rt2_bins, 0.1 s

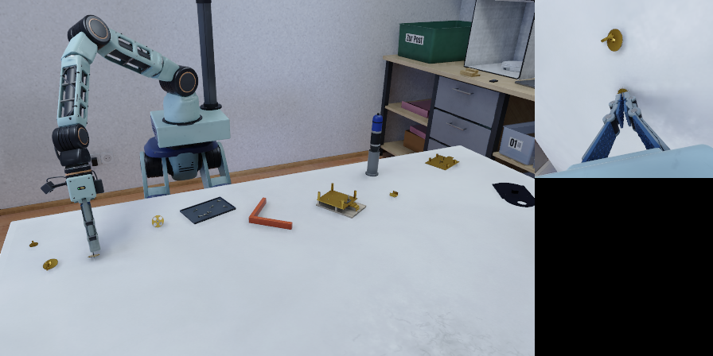R 554 -337 34, 37 4 -93, -93 -8 -37, 3. Base. Camera 1586 -223 663, -85 31 -43, 34 94 -1

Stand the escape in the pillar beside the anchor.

0 128 128 130 128 128 128 255 128 128 128
